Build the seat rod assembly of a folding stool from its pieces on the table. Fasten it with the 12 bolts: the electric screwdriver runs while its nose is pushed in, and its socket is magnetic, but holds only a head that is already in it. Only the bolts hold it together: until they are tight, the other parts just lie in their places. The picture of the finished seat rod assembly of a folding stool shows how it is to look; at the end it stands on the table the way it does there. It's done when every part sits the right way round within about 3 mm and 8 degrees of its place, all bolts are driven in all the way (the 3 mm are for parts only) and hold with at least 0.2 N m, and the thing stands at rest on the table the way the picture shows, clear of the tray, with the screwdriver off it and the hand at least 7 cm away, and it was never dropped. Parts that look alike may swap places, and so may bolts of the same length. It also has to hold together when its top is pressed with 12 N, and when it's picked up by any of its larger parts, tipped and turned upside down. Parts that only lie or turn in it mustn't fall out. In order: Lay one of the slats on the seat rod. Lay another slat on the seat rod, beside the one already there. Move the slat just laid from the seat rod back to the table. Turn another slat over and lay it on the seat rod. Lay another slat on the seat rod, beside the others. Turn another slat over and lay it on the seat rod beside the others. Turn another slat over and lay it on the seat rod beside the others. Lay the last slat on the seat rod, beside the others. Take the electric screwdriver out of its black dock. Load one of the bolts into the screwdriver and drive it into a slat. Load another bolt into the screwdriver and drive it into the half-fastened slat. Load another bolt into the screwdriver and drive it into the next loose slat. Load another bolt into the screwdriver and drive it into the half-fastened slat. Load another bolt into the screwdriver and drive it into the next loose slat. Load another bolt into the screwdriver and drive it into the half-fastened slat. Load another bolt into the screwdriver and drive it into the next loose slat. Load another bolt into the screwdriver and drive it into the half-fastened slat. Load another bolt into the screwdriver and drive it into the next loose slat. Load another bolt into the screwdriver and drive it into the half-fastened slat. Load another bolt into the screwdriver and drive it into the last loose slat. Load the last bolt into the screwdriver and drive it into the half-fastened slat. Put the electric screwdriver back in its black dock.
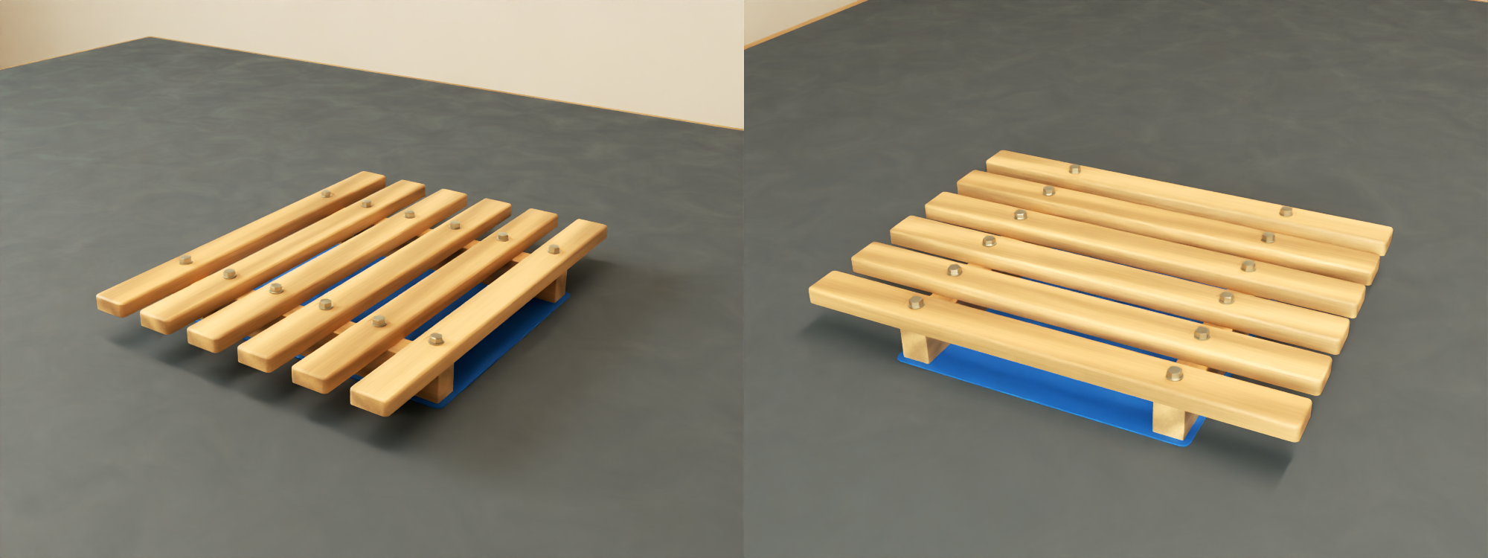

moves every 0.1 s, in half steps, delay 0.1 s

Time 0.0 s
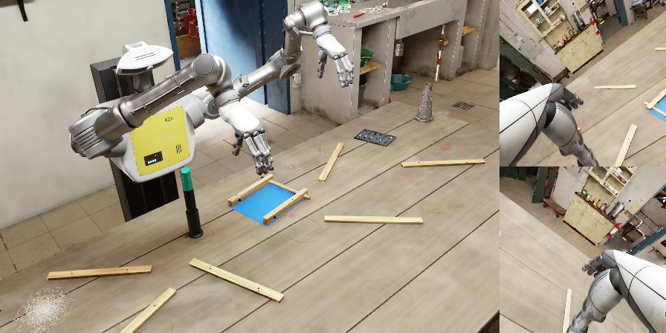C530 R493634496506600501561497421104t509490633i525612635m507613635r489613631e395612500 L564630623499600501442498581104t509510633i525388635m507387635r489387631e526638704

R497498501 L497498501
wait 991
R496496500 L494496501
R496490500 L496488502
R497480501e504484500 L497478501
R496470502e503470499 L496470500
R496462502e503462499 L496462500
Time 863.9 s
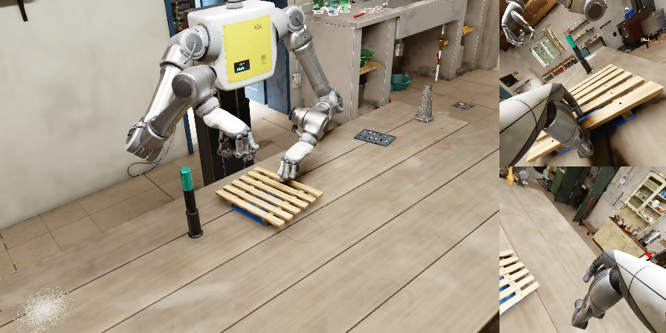C530 R483642511505600504589497454023t515524622i517578623m506547580r489543571e407649561 L520709583481597485564524573015t516471622i518427624m507453580r489457571e572683693

L493482503510502488500t500499500i500501500
L494486501513502484500t501495500i500505500
L498492499513500484500
L498496499513500484500t501495500i501505500
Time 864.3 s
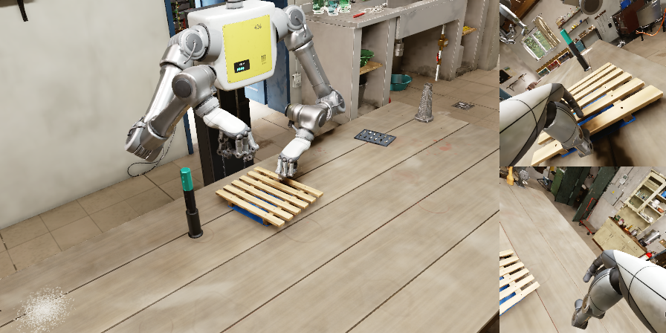C530 R483642511505600504589497454023t515524622i517578623m506547580r489543571e407648561 L520706584490599492566512574011t517469622i518430624m507453580r489457571e572681687

L497498501513502484500t501495500i501505500
L499500502510502488500t501495500i501505500e493494470
L501502503507500493500t501495500i500505500
L501502503t501495500i500505500
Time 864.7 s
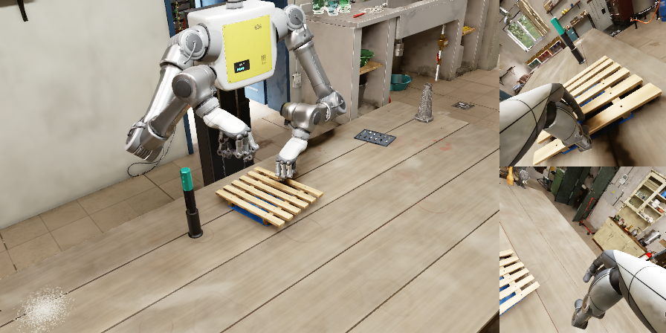C530 R483642511505600504589497454023t515524622i517578623m506547580r489543571e407649561 L520706584500600501567500574002t518462622i519436624m507453580r489457571e572680680

L501504503t501495500i500505500
L501506503t501495500i501505500
L502506501t501495500i501505500
Lt500499499i500502499
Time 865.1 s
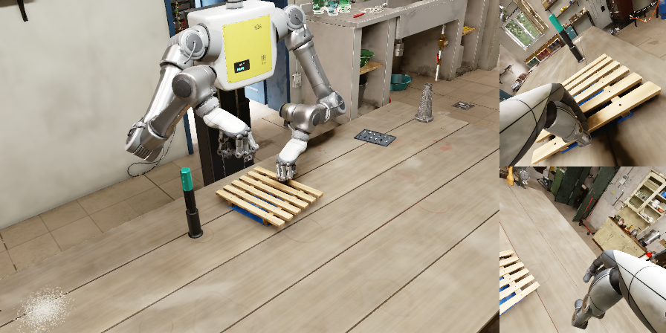C530 R483642511505600504589497454023t515524622i517578623m506547580r489543571e407649561 L520707584500600502567499574000t518457622i519441624m507453580r489457571e571680680

L502502501t501495498i501506498m499500499r500500499
L502502504t501490496i502510495m500500496r500500497
L501502506t501486495i502512494
Lt501488495i502511494m500500497r500500497
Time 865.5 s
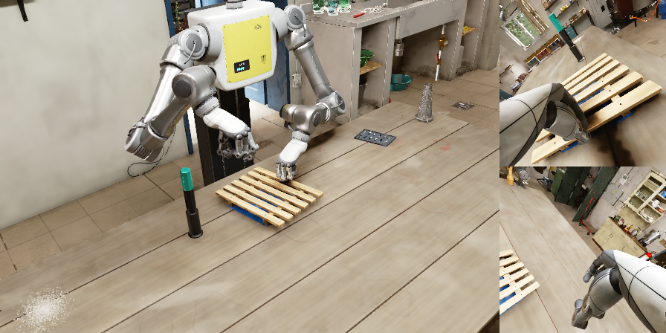C530 R483642511505600504589497454023t515524622i517578623m506547580r489543571e407649561 L520708583500600502567499574000t519453621i521445623m507453577r489456569e571680680

L497500505t501488495m500500497r500500497
L496500502t501489495i501511494m500500497r500500497
L498500499t501488495m500500497r500499497
Lt501488495m500500497r500499497
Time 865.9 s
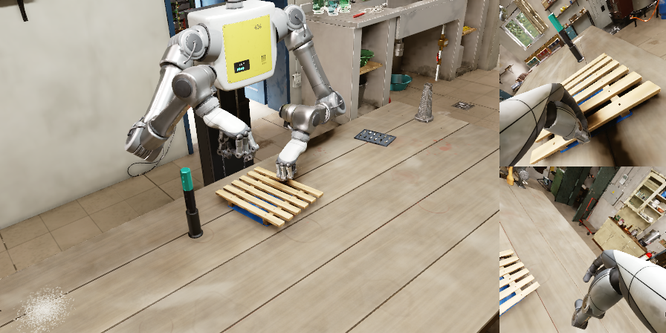C530 R483642511505600504589497454023t515524622i517578623m506547580r489543571e407649561 L520708584500600502567499574000t519453621i520446622m507453574r489456566e571680680

L503500499t501488495m500500497r500499497
L502500501t501488495m500500497r500499497
L501498503t501488495m500499497
L501494503t501488495r500499498
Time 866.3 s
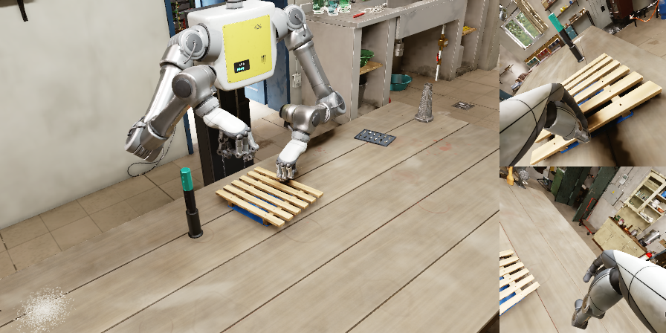C530 R483642511505600504589497454023t515524622i517578623m506547580r489543571e407649561 L520708583500600502567499574000t519453621i520446622m507453570r489455562e571680680

L501492503t501489495m500499498r500499499
L501488503t501488495m500499499r500499499
L499486502t501488495
L499490502t501488495
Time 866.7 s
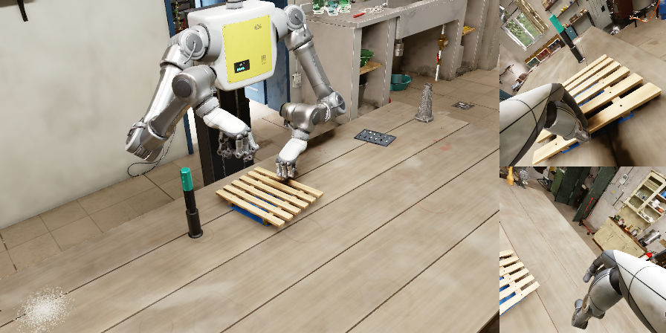C530 R483642511505600504589497454023t515524622i517578623m506547580r489543571e407649561 L520706583500600502567499574000t519452621i520445623m507451568r489454560e571680680

Lt501488495
Lt501489495
Lt501489496i502511494
Lt501489496
Lt501490496i502510494m500500501
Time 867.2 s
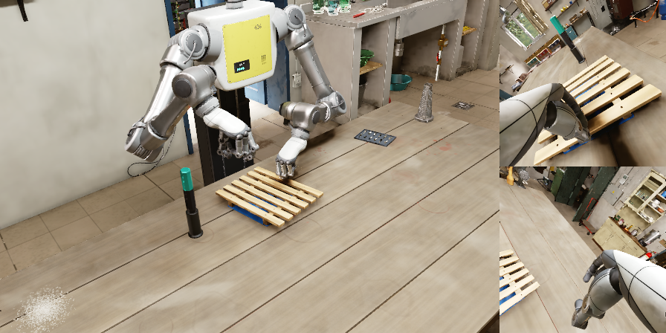C530 R483642511505600504589497454023t515524622i517578623m506547580r489543571e407649561 L520705583500600502567499574000t519452621i520445623m507451568r489454560e571679679

Lt500494497i499507496m500501502r500500501
Lt500495498i498506497m500501503r500501502
L501498503t500494497i498507496r500501503
Lt501492497i501508496
